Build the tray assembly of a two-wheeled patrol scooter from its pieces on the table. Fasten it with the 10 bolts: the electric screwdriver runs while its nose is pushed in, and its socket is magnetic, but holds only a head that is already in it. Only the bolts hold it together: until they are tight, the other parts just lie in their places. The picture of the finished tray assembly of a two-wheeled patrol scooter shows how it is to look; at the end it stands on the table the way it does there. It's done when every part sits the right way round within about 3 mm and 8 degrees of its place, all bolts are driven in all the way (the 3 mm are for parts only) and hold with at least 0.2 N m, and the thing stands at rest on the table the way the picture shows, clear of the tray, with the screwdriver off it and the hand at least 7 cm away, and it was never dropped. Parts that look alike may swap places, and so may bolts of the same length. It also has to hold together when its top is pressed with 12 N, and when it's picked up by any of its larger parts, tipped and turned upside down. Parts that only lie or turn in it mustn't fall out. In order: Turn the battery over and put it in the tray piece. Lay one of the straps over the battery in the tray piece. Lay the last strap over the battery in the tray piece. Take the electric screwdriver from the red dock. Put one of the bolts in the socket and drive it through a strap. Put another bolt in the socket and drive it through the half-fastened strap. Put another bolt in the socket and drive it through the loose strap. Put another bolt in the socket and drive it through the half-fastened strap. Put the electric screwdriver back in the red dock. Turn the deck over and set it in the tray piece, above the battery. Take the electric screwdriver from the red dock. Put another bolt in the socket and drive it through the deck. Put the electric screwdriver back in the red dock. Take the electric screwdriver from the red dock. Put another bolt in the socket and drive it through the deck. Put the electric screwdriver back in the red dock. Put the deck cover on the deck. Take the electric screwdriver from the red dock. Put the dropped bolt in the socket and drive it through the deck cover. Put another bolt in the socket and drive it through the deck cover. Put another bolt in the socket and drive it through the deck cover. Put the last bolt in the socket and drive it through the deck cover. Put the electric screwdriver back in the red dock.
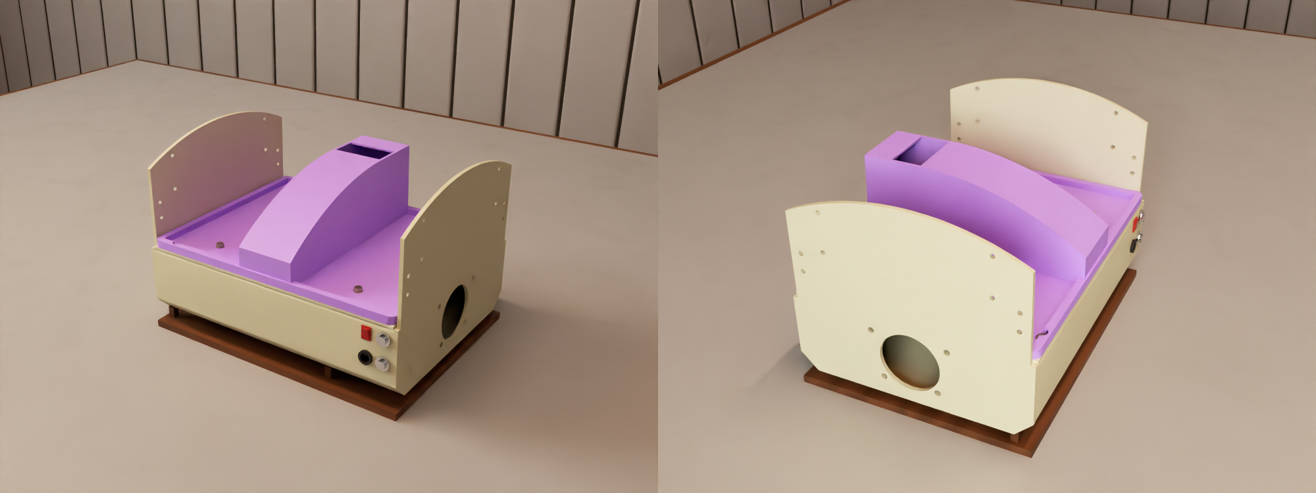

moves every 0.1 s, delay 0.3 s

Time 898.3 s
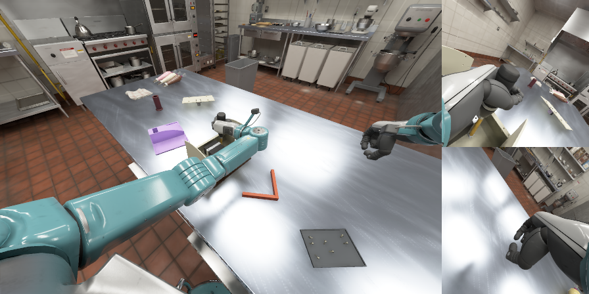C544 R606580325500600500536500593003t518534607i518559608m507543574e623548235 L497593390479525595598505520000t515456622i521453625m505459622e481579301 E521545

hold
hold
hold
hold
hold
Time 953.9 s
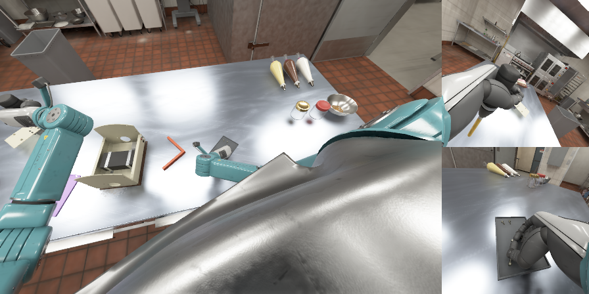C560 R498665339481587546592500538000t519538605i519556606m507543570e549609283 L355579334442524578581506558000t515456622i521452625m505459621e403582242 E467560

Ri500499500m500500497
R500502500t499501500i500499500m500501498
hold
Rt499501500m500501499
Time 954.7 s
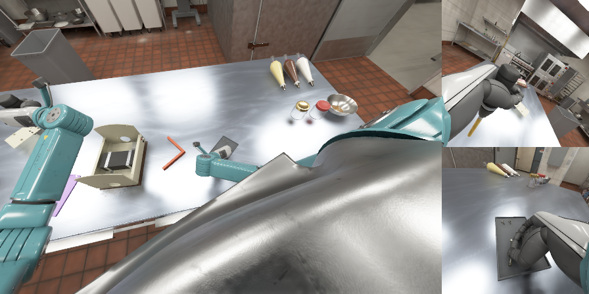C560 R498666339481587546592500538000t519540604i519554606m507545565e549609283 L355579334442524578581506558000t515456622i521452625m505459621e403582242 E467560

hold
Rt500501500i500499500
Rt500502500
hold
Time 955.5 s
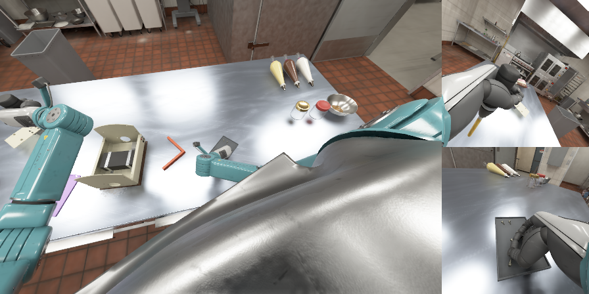C560 R498666339481587546592500538000t519540605i519554606m507545564e549609283 L355579334442524578581506558000t515456622i521452625m505459621e403582242 E467560

R500499500
R500497500i500498500
R500494500
R500492500
R500491500t500502499
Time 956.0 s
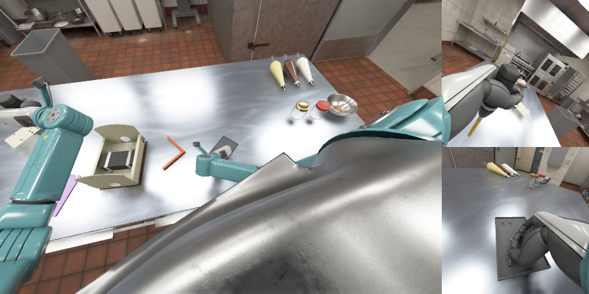C560 R498665338481587546592500538000t518540605i519554607m507545564e550609283 L355579334442524578581506558000t515456622i521452625m505459621e403582241 E467560

R500493500
hold
hold
Ri501498499
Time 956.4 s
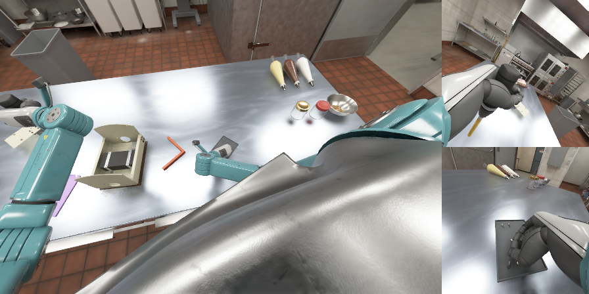C560 R498662338481587546592500538000t518540605i519553607m507545564e550609283 L355579334442524578581506558000t515456622i521452625m505459621e403582241 E467560

hold
Ri500498499
hold
hold
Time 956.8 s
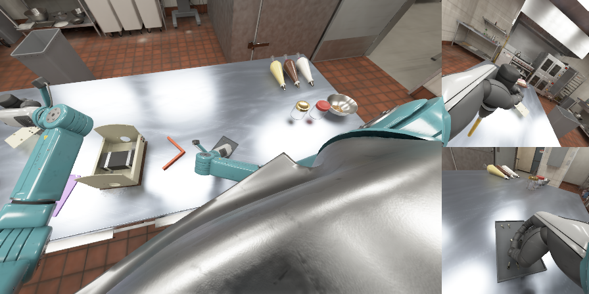C560 R498662338481587546592500538000t518540605i519553607m507545564e550609283 L355579334442524578581506558000t515456622i521452625m505459621e403582241 E467560

hold
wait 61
Rt500502500 Li496535476
hold
hold
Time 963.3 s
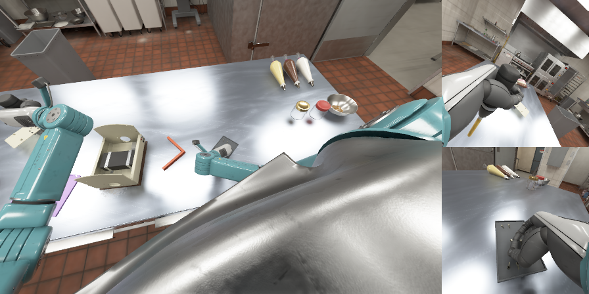C560 R498662338481587546592500538000t518540605i519553607m507545564e550609283 L355579334442524578581506558000t515456622i521452625m505459621e403582241 E467560

Ri500497498
Ri501497498
hold
Rt500502499
hold
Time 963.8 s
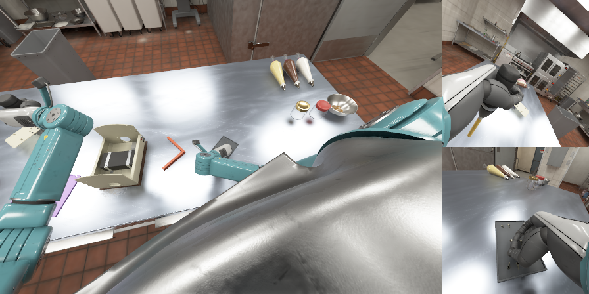C560 R498662338481587546592500538000t518540606i519553607m507545564e550609283 L355579334442524578581506558000t515456622i521452625m505459621e403582241 E467560

R500498500
R500489500
R500478500
R500467500
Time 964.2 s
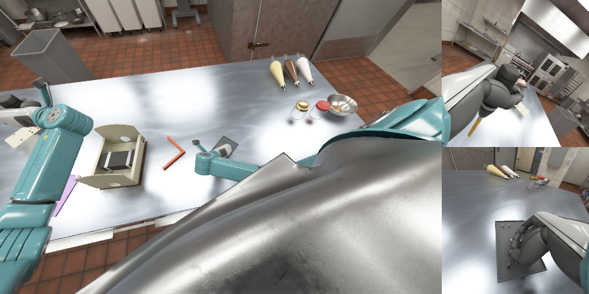C560 R498662338481587546592500538000t518540606i519553607m507545564e550609283 L355579334442524578581506558000t515456622i521452625m505459621e403582241 E467560

R500459500e502501499
R501456499
R501455499501500500500e496500498
R500455500e487502486
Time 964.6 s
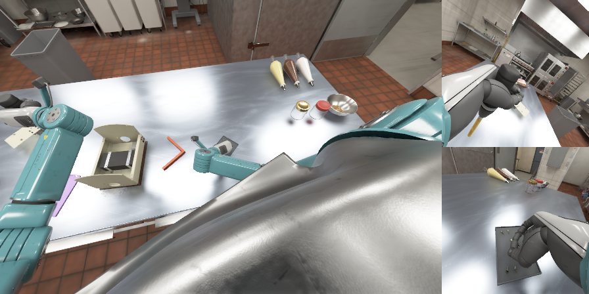C560 R498653338481587546592500538000t518540606i519553607m507545564e552609284 L355579334442524578581506558000t515456622i521452625m505459621e403582241 E467560

R499455500e477504474
R499457499e471503472
R499459500e469501476
R500469500e474499484
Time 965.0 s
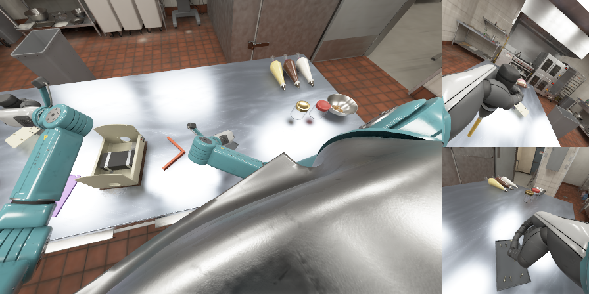C560 R498633338480586547592500538000t518540606i520553607m507545564e549610281 L354579334442524578581506559000t515456622i521452625m505459621e403582241 E467560

R500481500e484498491
R500492500t501503499
hold
R500500500
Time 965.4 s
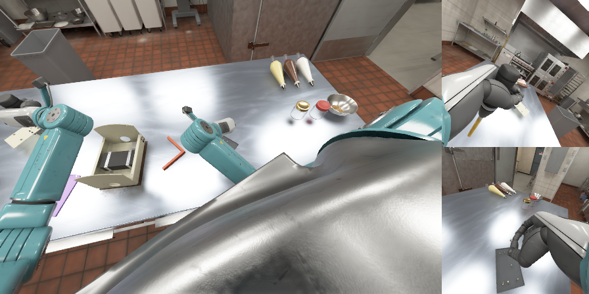C560 R498617338480586546592500538000t518540606i520553607m507545564e538610272 L355579334442524578581506558000t515456622i521452625m505459621e403582241 E467560

hold
Rt500502499
hold
hold
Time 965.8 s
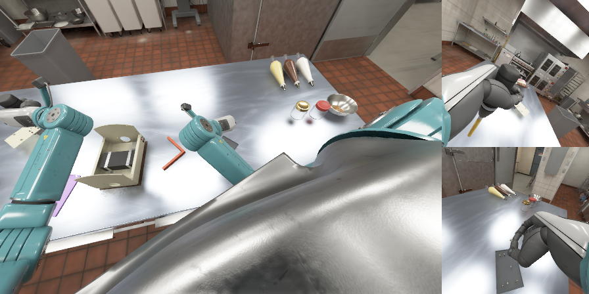C560 R498615338481586547592500538000t519541606i520553607m507545564e536610271 L355579334442524578581506558000t515456622i521452625m505459621e403582241 E467560

B501505493
B502516479
B505529462
B507540448
B509547439
B509550435
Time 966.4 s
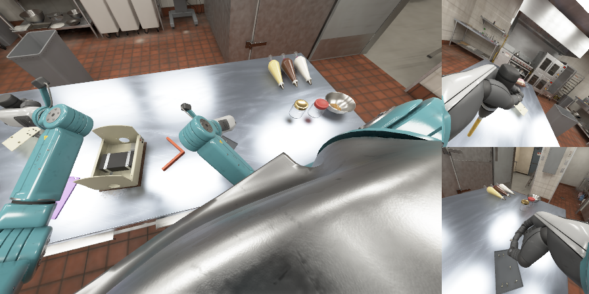C560 R498615338481586547592500538000t518541606i520553607m507545564e535610271 L354579334442524578581506558000t515456622i521452625m505459621e402582241 E467560

B509548437
B508543443
B506534455
B504522470
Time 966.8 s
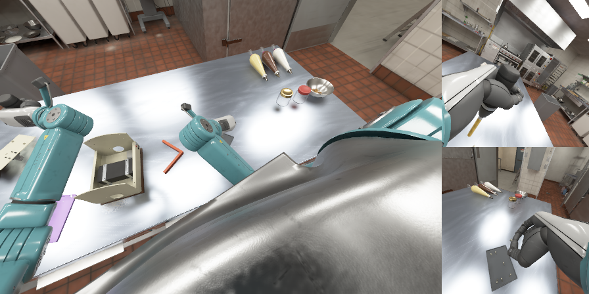C560 R498615338481586547592500538000t518541606i520553607m507545564e536610271 L355579334442524578581506559000t515456622i521452625m505459621e403582242 E467560

B502509487
hold
hold
hold
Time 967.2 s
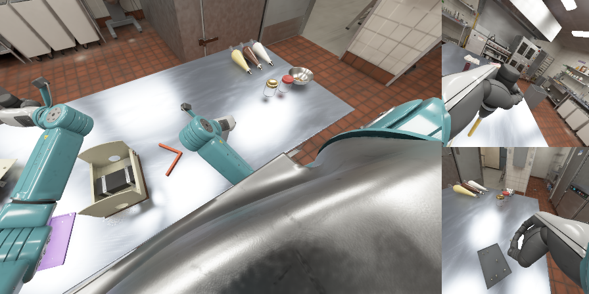C560 R498615338481586547592500538000t518541606i520553607m507545564e536610271 L355579334442524578581506559000t515456622i521452625m505459621e403582242 E467560

hold
hold
hold
hold
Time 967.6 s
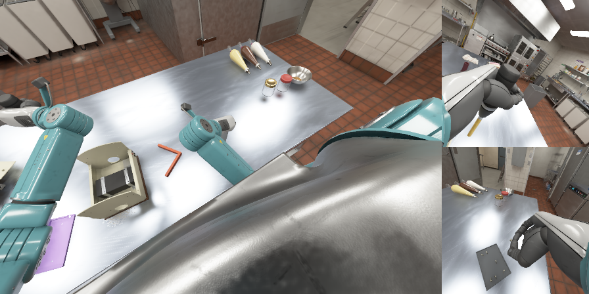C560 R498615338481586547592500538000t518541606i520553607m507545564e536610271 L355579334442524578581506558000t515456622i521452625m505459621e403582241 E467560

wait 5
E505500
E524497
E554493
E587489
E615485
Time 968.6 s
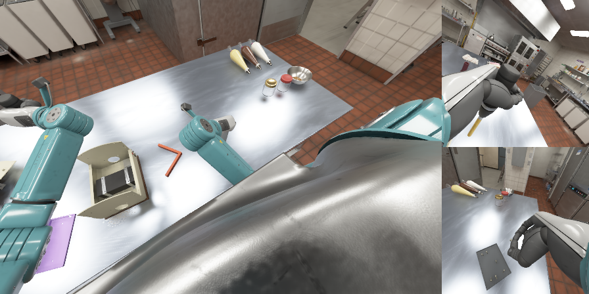C560 R498615338481586547593500538000t518541606i520553607m507545564e536610271 L355579335442524578581506558000t515456622i521452625m505459621e403582242 E467560

E632483
E637482
E627484
E604486
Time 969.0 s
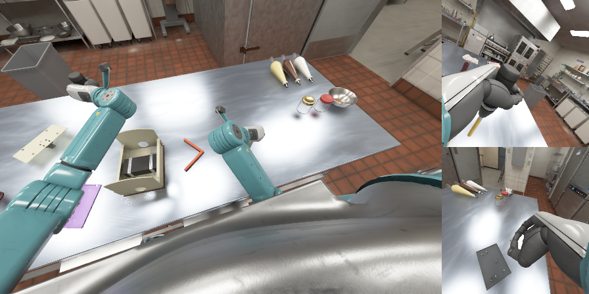C558 R531615332497586551600500507000t518541606i520553607m507545564e546610256 L394580374470524592595506530000t515456622i521452625m505459621e411582271 E485558

E571491
hold
hold
Rt501502499
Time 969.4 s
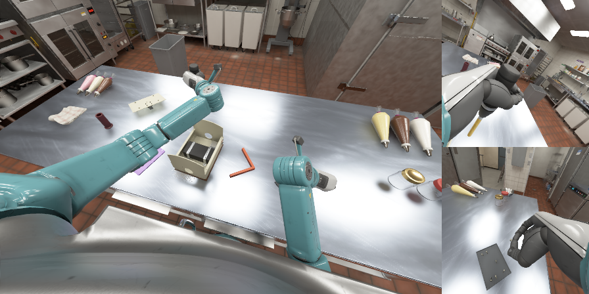C553 R579617298524586544588500452000t518541606i520553607m507545564e551612226 L485581407524524594596506474000t515456622i521452625m505459621e444584311 E518554

hold
hold
hold
hold
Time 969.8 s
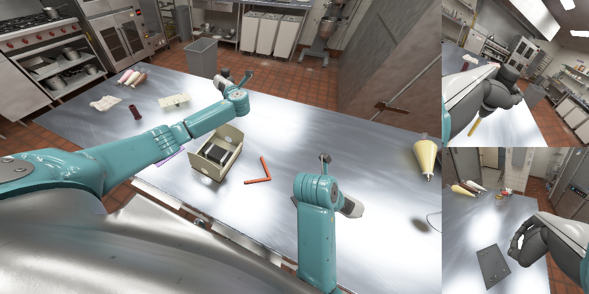C552 R587617287530586541581500441000t519541606i520553607m507545564e550612219 L508581407536524590592506462000t515456622i521452625m505459621e455584317 E525553

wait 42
Rt500503499i500497499
hold
hold
Rt500503498
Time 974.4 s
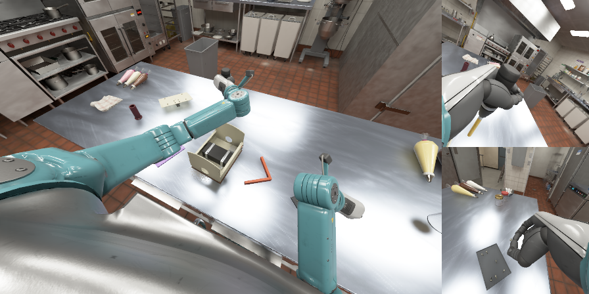C552 R587617287530586541581500441000t519541606i520553607m507545564e550612219 L509581407536524590592506462000t515456622i521452625m505459621e455584317 E525553

hold
hold
hold
hold
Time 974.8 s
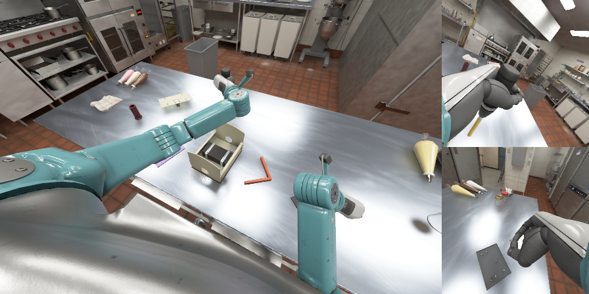C552 R587617287530586541581500441000t519541606i519553608m507545564e550612219 L509581407536524590592506462000t515456622i521452625m505459621e455584317 E525553

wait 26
R500499500 L500499499
R498494503502498500500 L504499494499504500500
R494489507504494499500e504500500 L508498488499508500500
R487490515509487497500e510501493 L512497482500513500500
R482494524513481496500 L516496477500516500500
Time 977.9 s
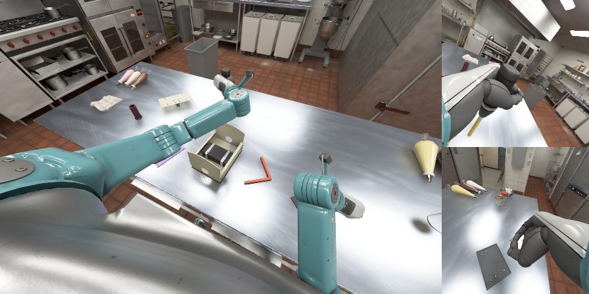C552 R587616287530586541581500441000t519541606i519553608m507545564e550612219 L509581407537524590592506461000t515456622i521452625m505459621e455584317 E525553

R479495530516478495500e517502483 L519496475499518500500
R479495532517476495500 L520496476499518500500
R481497532517476496500 L519496477499518501500
R482498532517476496500 L518496477499518501500e481499501
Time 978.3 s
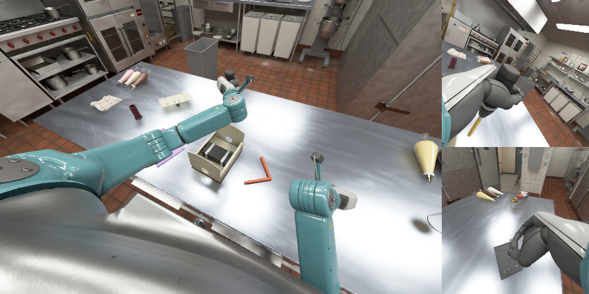C552 R581613296523578559592503460000t519541606i519553608m507545564e553612217 L516580398554524581582506443000t515456622i521452625m505459621e449587316 E525553

R482498532518476498500 L517495477500518500500
R481498533518476500500 L517494477500518500500
R481499534517476502500 L518494476499519500500
R482501535517475504500 L519494476499519500500e486493504
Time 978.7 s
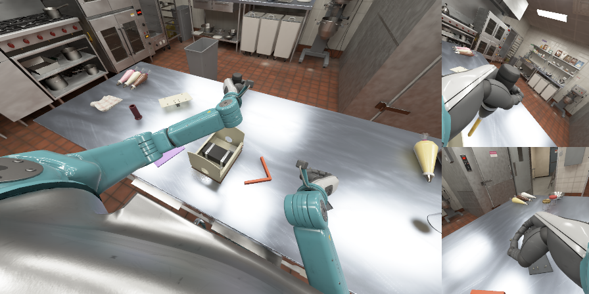C552 R572610311503559581600502495000t519541606i519553608m507545564e561613210 L524579388573524564565506424000t515456622i521452625m505459621e441588315 E525553

R482502535517475506500 L519495476499518500500
R482502534517476507500 L520495477500518500500
R482503532517476507500t499502498 L520495477500518500500e492490506
R483506531516476508500 L520495477500518501500
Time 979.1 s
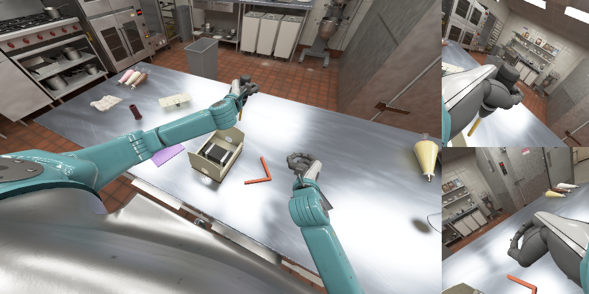C552 R562610326471537588595502531000t519541606i519553608m507545564e571611209 L533576376588524542542505409000t515456622i521452625m505459621e435587315 E525553

R488514526515476509500 L519496477499519501500
R494522520514476510500 L518496477499519500500
R498529511511478510500t501503499 L517496478499517500500
R500533505509480510500 L517496479500516501500e500486510
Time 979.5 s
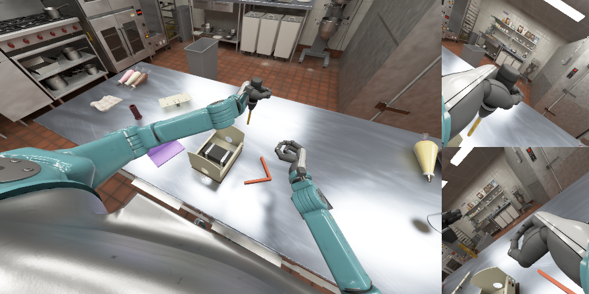C552 R553611340438512578578501562000t518540606i519553608m507545564e577609215 L542575365596524517516505401000t515456622i521452625m505459621e432583317 E525553

R501530502507483510500 L517496479500516501500
R501523501506487508500 L517495479500517500500e502480512
R500514500504492504500i501497498 L518495478500518500500
L519496477500518501500
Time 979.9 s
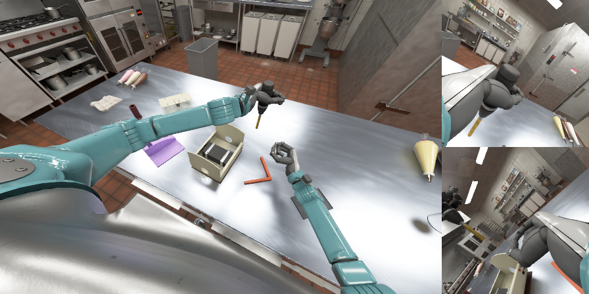C552 R551623343417490555555499584000t518541606i519553608m507545564e575607227 L550573354597524492491505401000t515456622i521452625m505459621e431579320 E525553

R500501499500499500500 L521496477499518501500
L522495478500518501500
L518495482500515501500
L513496487500511501500
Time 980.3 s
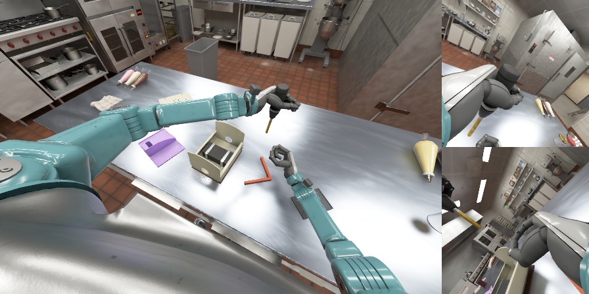C552 R551628343413483545547498588000t518541606i520553608m507545564e573603239 L558572344592523468466505406000t515456622i521452625m505459621e434571325 E525553

L507497492500507501500
L503498497
hold
hold
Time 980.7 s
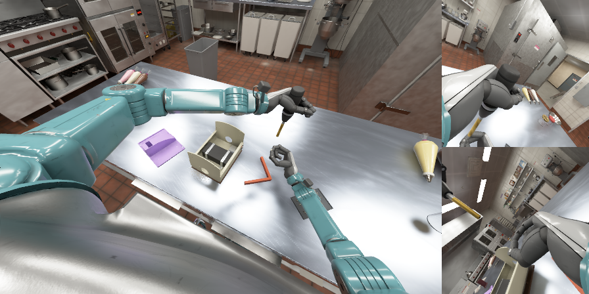C552 R551628343412483545546498589000t518541606i520553608m507545564e573603239 L565570336583523450448504415000t515456622i521452625m505459621e440560331 E525553

L500499500501500500500
hold
hold
hold
hold
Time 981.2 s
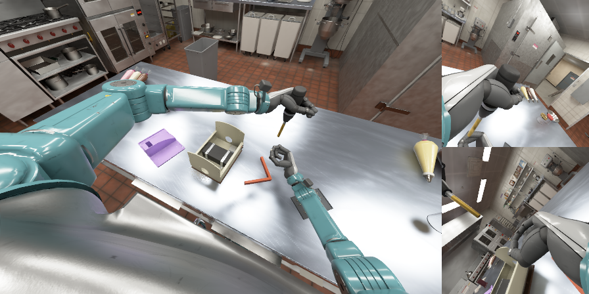C552 R551628343412483545546498589000t518541606i520553608m507545564e573603239 L565570336583523449447504416000t515456622i521452625m505459621e441558331 E525553

L500500500501500501500
hold
hold
hold
hold
hold
hold
hold
hold
hold
hold
hold
hold
hold
hold
hold
hold
hold
hold
Li496535476
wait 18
L499500499
L499508499
L499518499500501501500
Rt501503499 L499526499500502501500
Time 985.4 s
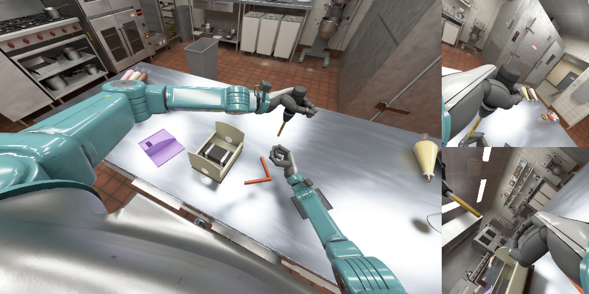C552 R551628343412483545546498589000t518541606i520553608m507545564e573603239 L565570336583524449447505416000t515456622i521452625m505459621e441558331 E525553

L499528499
L499526500501501500500
L499520500501501500500
L500512500
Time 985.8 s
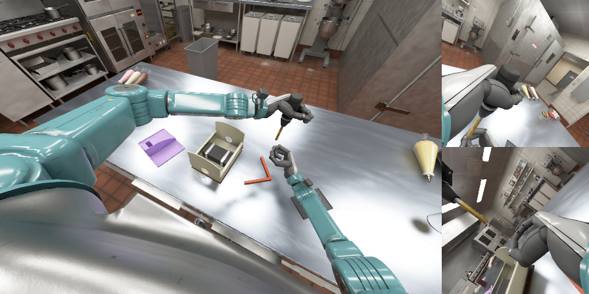C552 R551628343412483545546498589000t518541606i520553608m507545564e573603239 L565575335582524448446504416000t515456622i521452625m505459621e441561330 E525553

L500505500
L500500500
hold
hold
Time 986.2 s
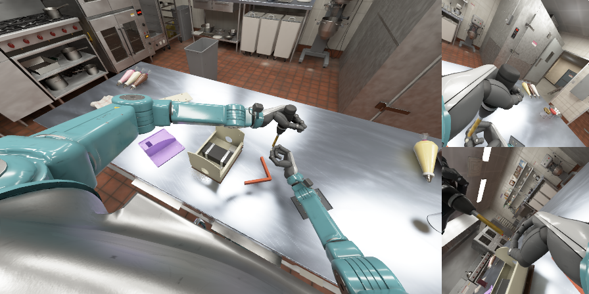C552 R551628343412483545546498589000t519541606i520553608m507545564e573603239 L564586335581524447444505417000t515456622i521452625m505459621e442566329 E525553

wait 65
L500500499500501501500
L499502498500503500500
L499504498500504500500
L498506498500504501500
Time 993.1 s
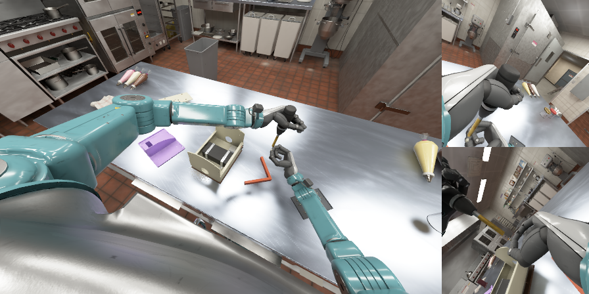C552 R551628343412483545546498589000t519541606i520553608m507545564e573603239 L564586335581524447444505417000t515456622i521452625m505459621e442566329 E525553

L498505498500504501500
L499506498
L500505499
L500504499
